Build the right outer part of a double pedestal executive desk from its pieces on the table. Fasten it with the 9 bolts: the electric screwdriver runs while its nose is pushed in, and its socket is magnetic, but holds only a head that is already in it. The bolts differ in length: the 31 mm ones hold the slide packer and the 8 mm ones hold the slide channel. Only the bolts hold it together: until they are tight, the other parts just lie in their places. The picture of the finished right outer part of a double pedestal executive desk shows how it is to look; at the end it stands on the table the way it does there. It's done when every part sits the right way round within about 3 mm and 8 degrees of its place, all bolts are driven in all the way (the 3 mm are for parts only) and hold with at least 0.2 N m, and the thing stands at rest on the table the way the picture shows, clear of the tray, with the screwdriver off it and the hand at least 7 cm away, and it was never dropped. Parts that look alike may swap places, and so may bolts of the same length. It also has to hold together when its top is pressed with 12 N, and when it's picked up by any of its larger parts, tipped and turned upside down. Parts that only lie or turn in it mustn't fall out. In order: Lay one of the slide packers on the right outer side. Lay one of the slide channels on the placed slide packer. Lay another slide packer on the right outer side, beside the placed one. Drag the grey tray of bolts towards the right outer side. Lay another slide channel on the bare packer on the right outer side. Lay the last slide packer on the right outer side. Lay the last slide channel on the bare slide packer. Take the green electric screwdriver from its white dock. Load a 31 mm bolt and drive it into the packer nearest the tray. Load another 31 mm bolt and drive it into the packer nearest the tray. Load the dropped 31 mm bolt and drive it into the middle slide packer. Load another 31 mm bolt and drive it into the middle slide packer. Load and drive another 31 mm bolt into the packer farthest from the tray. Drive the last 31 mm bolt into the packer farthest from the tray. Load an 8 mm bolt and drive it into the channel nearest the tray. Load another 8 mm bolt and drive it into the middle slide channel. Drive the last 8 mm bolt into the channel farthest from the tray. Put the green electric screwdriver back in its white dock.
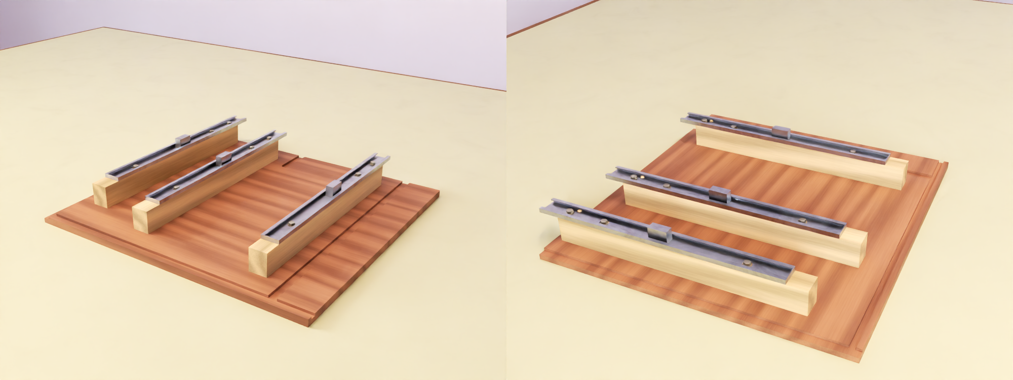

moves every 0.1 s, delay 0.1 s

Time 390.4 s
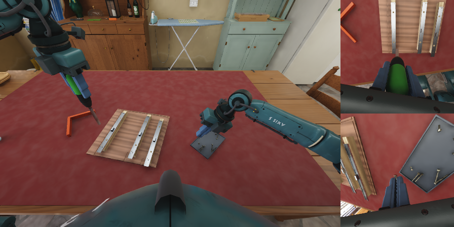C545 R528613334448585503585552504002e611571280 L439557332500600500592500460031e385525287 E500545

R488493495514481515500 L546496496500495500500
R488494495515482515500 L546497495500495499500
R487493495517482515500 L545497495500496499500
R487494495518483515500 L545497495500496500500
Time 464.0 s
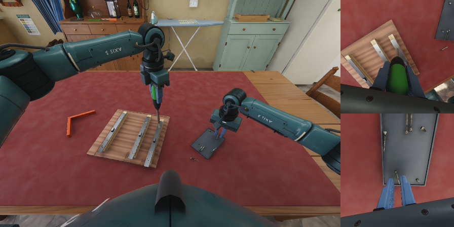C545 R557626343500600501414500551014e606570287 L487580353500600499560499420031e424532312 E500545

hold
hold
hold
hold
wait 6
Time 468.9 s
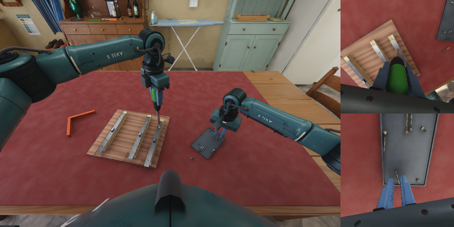C545 R557626343500600501414500551014e606570287 L487583353500600499560499420031e424534312 E500545

L500506500
L500506500
L500506500
L500505500
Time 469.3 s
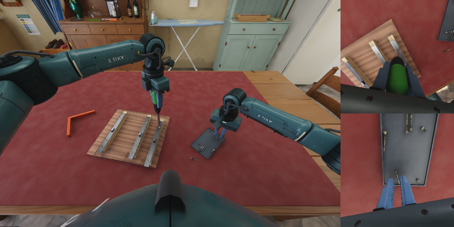C545 R557626343500600501414500551014e606570287 L487586353500600499560499420031e424535312 E500545

L500505500
L500506499
L500507500
hold
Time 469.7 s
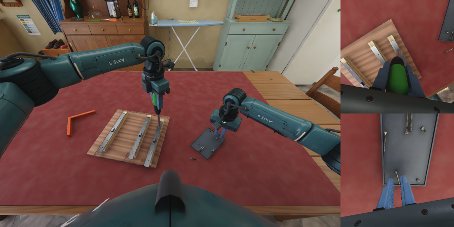C545 R557626344500600501414500551014e606570287 L487588354500600499560499420031e424536313 E500545

hold
hold
hold
hold
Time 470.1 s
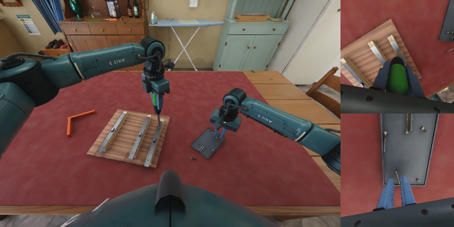C545 R557626343500600501414500551014e606570287 L487588354500600499560499420031e424536313 E500545

R500500500 L500505500e499510500
L500506500
hold
hold
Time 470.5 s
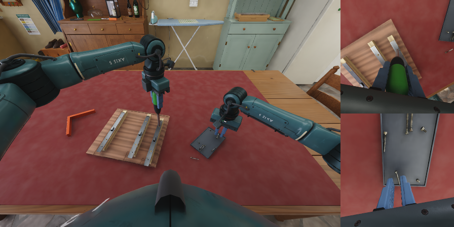C545 R557624343500600501414500551014e606569287 L487586354500600499560499420031e424536313 E500545

hold
L499506500
hold
L500506500
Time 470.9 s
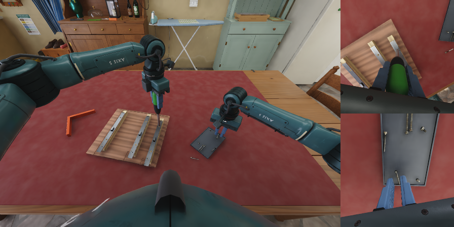C545 R557625343500600501414500551014e606569287 L487587354501600499560499420031e424537313 E500545

L500506500
hold
L499506500
L499507500
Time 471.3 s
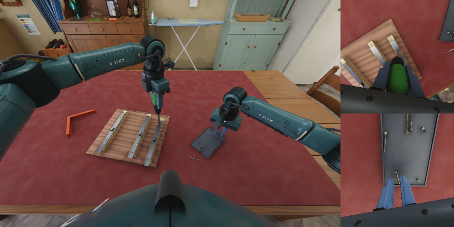C545 R557625343500600501414500551014e606569287 L487587354500600499560499420031e424537313 E500545

hold
L500506500
hold
L500506500
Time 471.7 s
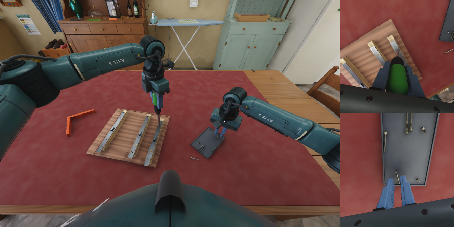C545 R557625343500600501414500551014e606569287 L487587354500600499560499420031e424537313 E500545

hold
L500507500
hold
hold
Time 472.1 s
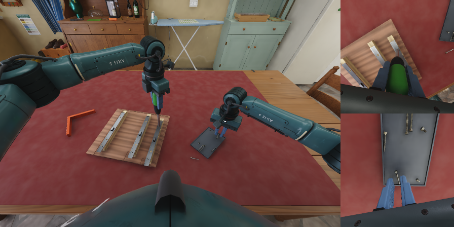C545 R557625343500600501414500551014e606569287 L487587354500600499560499420031e424537313 E500545

hold
hold
hold
hold
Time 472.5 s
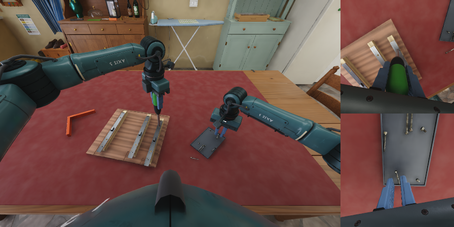C545 R557625343500600501414500551014e606569287 L487587354500600499560499420031e424537313 E500545

hold
hold
L499506500
L499507500
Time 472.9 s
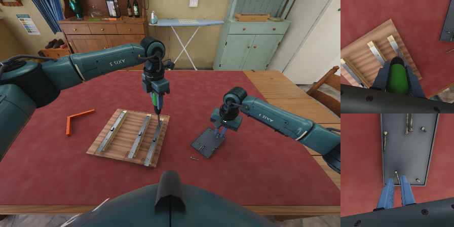C545 R557625343500600501414500551014e606569287 L487588354500600499560499420031e424537313 E500545

hold
hold
L500506500
hold
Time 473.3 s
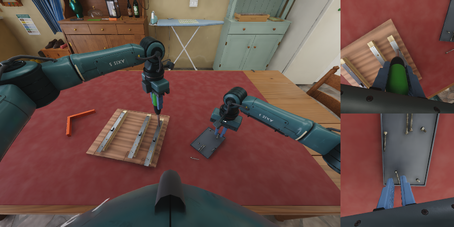C545 R557625343500600501414500551014e606569287 L487588354501600499560499420031e424537313 E500545

R499502499500501500497 L500507500
R498506497500502500500
R497508496500502500500
R497507496500502500500
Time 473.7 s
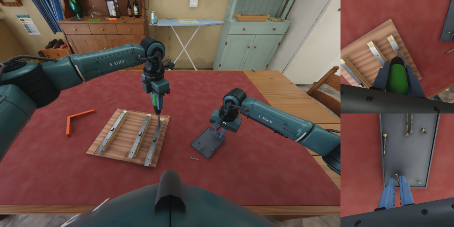C545 R556626342500600501415500553011e606570287 L487588354500600499560499420031e424537313 E500545

R498505497
hold
R500501500
hold
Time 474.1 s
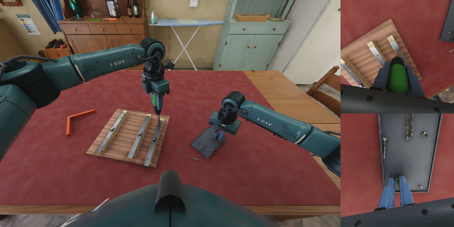C545 R555628341500600501416500554011e606571286 L487588354500600499560499420031e424537313 E500545

hold
L500507500
hold
R499501502499501500500
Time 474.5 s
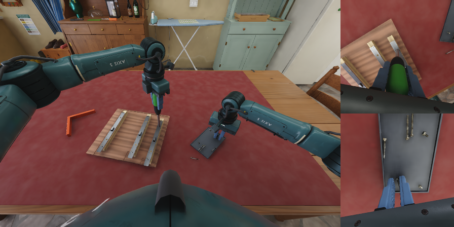C545 R555628341500600501416500554011e606571286 L487588354500600499560499420031e424537313 E500545

R499502502499501500496
hold
hold
hold
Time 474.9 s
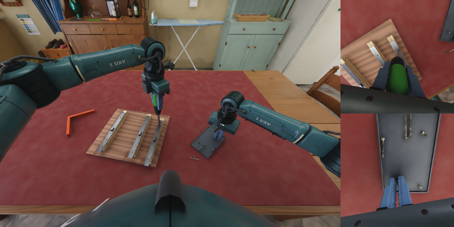C545 R555628342500600500416500555007e606571287 L487588354500600499560499420031e424537313 E500545

R500501500
R499501498
R499501496
R499501495
R498501496500500500503
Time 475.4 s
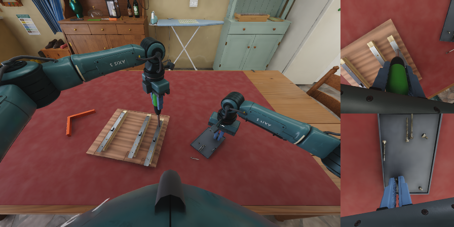C545 R555628340500600500416500555007e607571286 L487588354500600499560499420031e424537313 E500545

hold
R500500502
R503499505
R504498506
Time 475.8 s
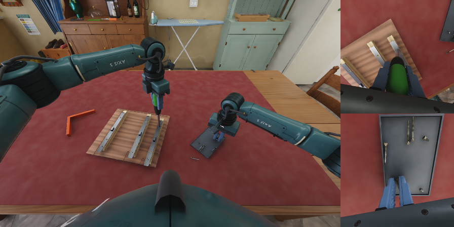C545 R555628340500600500416500555009e607571286 L487588354500600499560499420031e424537313 E500545

R502499504
hold
hold
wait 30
R500503501
